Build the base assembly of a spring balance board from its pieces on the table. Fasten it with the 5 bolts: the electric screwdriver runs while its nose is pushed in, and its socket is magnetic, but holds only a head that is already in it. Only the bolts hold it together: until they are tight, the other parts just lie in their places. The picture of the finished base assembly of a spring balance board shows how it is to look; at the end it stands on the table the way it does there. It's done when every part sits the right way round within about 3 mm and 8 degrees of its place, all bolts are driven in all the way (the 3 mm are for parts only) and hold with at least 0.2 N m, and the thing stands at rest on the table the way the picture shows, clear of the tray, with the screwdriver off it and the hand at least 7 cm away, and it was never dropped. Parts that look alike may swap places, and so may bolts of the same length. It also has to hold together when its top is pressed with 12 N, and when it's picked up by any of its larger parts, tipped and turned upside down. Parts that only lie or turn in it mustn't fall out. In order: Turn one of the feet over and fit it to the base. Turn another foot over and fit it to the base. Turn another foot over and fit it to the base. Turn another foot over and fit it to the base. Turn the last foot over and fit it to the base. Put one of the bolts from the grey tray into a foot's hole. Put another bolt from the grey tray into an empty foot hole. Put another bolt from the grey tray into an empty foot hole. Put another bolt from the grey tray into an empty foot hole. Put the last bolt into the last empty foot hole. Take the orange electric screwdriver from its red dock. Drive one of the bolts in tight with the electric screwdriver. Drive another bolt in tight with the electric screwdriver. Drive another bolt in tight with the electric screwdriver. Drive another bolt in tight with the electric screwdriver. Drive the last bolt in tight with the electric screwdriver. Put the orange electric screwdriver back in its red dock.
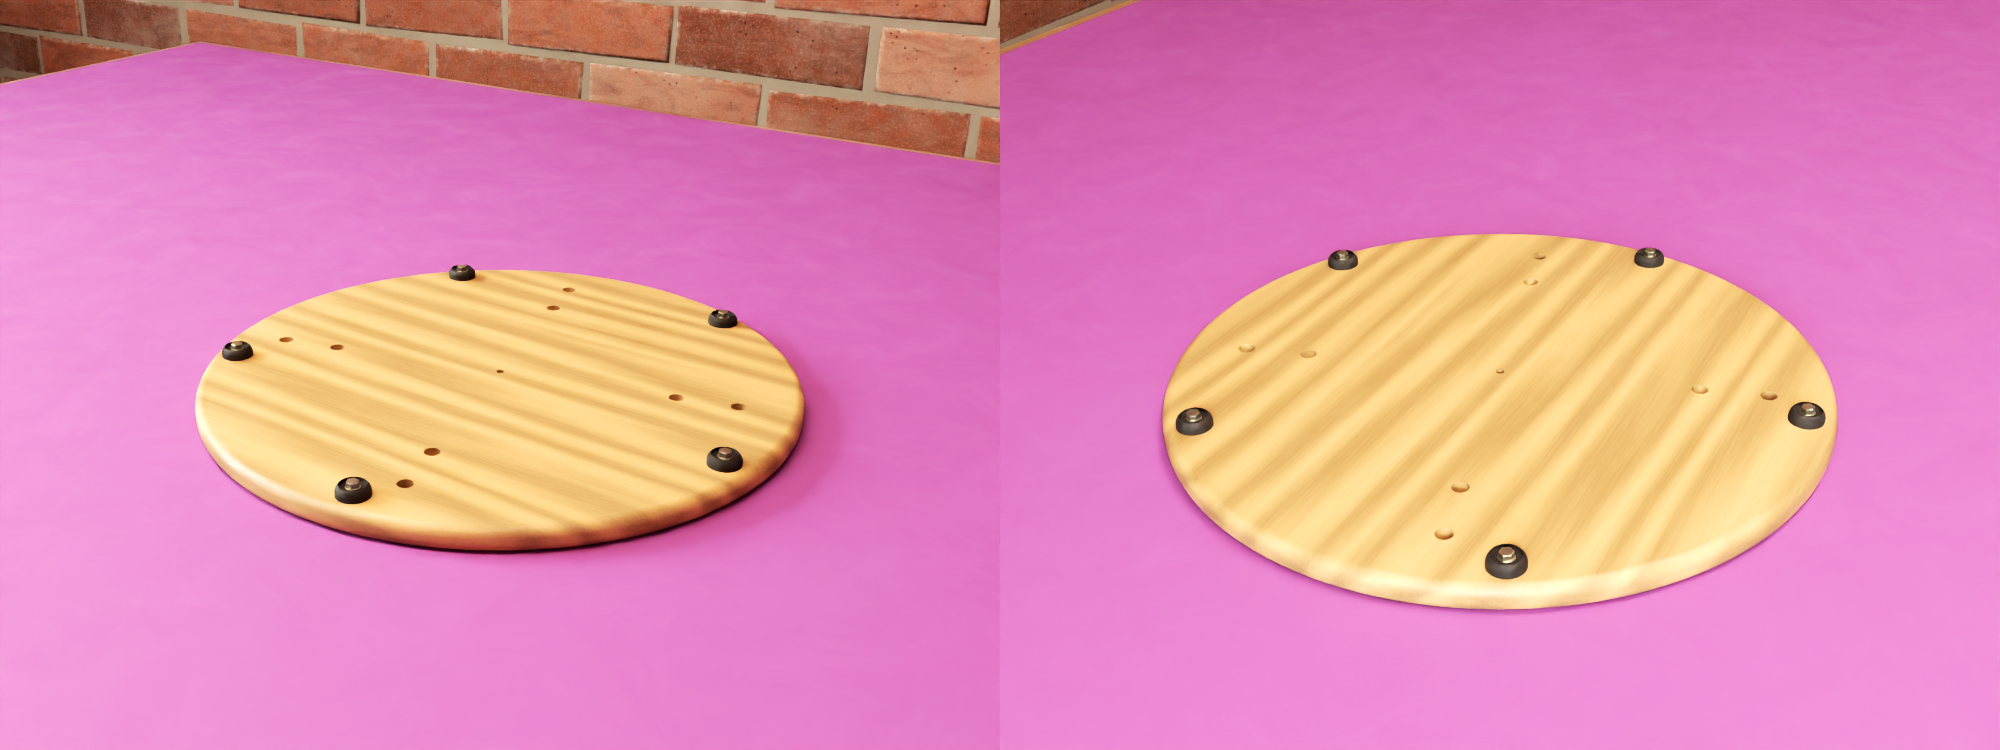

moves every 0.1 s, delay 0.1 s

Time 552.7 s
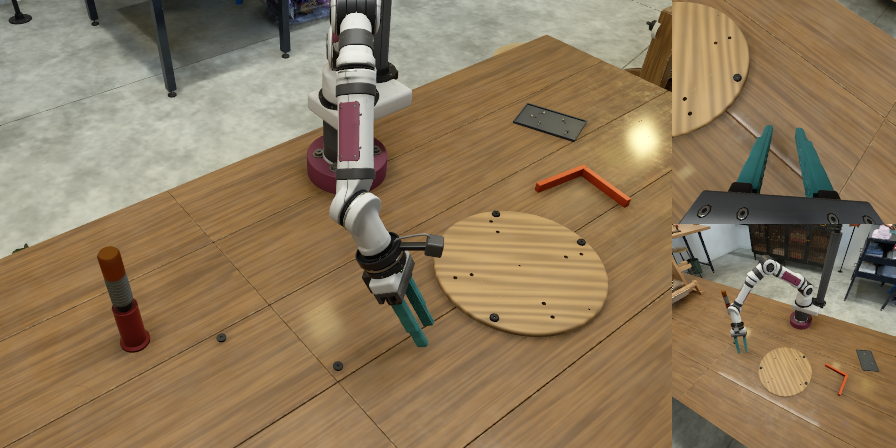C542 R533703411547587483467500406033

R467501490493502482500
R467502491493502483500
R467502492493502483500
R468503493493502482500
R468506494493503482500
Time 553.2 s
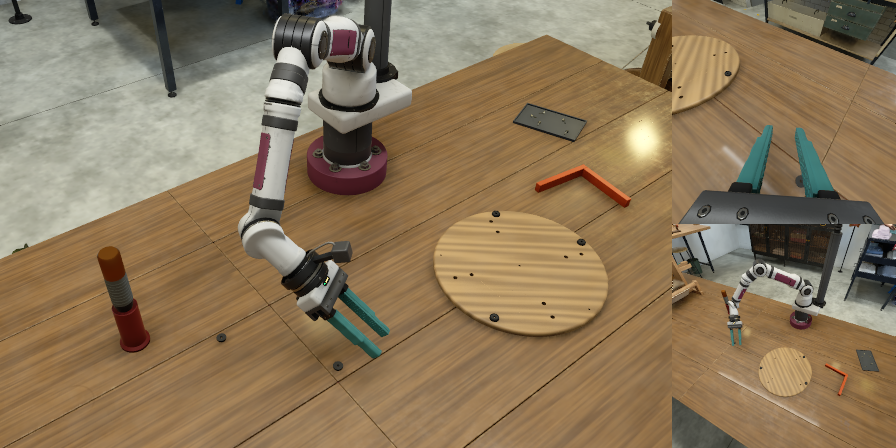C542 R515704407572564471463500407033

R468510495493503482500
R472512496493502485500
R480512498495502490500
R489509499497502494500
R496506499
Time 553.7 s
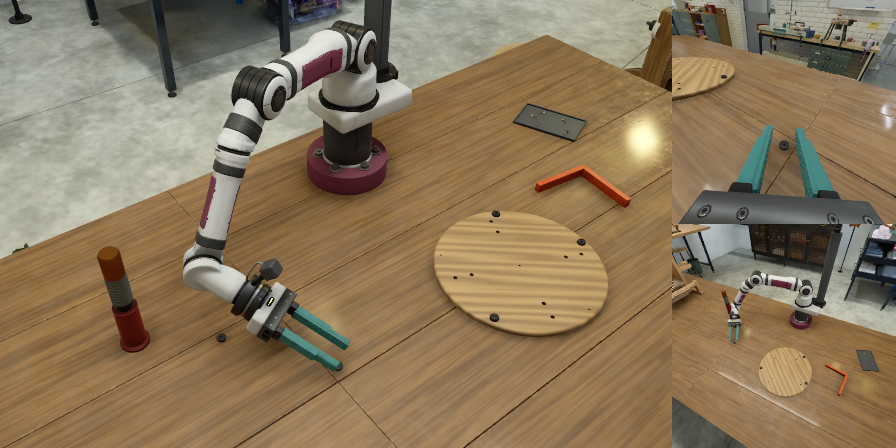C542 R501709406584539463459500409033

R499504499
R500502500
hold
hold
hold
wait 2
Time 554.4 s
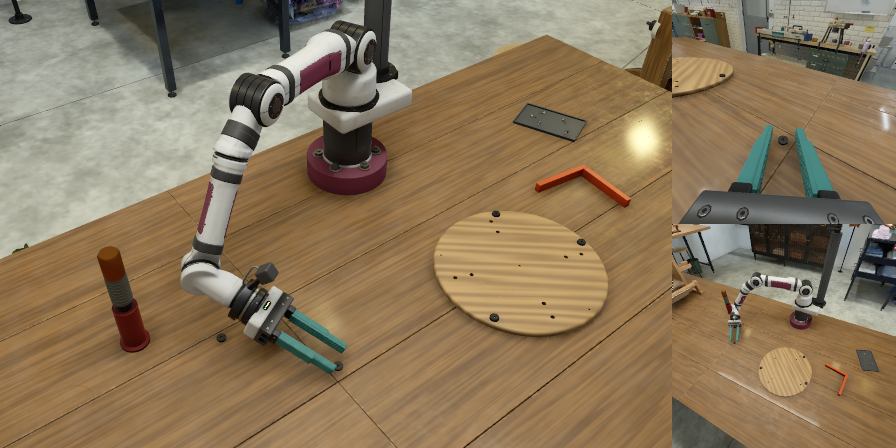C542 R500710405584538462459500409033

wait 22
R500500500500500500492
hold
R500501500
R500503500
R500504500
R500505500
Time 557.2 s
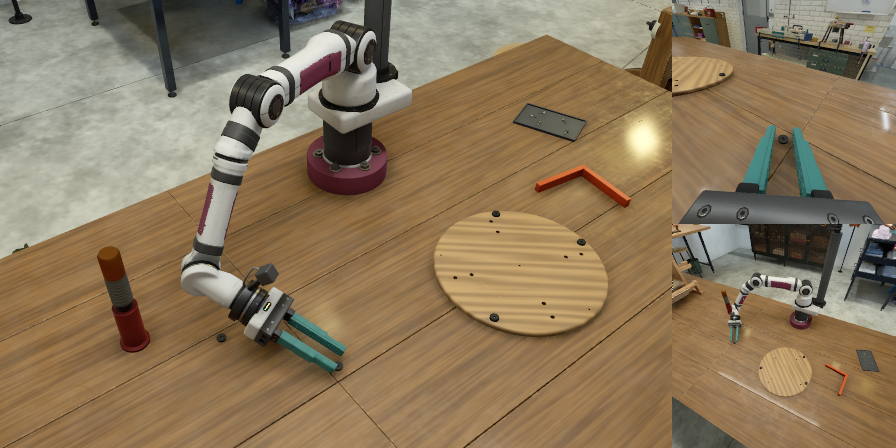C542 R500711405584538462459500409025

R500505500
R500504500
R500504500
hold
hold
